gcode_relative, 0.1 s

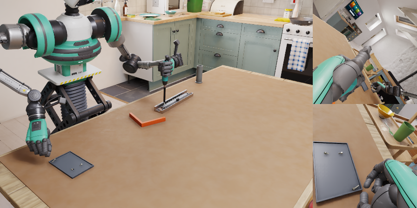R 416 -404 29, 11 12 -99, 78 -63 0, 1, tips 18 35 107, 18 59 108, 7 44 74, -10 40 66, -21 39 60. L 405 202 246, -38 -92 4, -92 38 -1, 0, tips 65 -96 79, 21 -45 81, 5 -43 81, -11 -37 77, -29 -51 77. Base. Camera 1334 -843 658, -60 69 -41, 75 66 1

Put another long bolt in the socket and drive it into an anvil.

T1 G91 G1 X0.0 Y0.0 Z0.0 A0.0 B0.0 C0.0 S0.8
T2 G91 G1 X0.3 Y0.0 Z-1.4
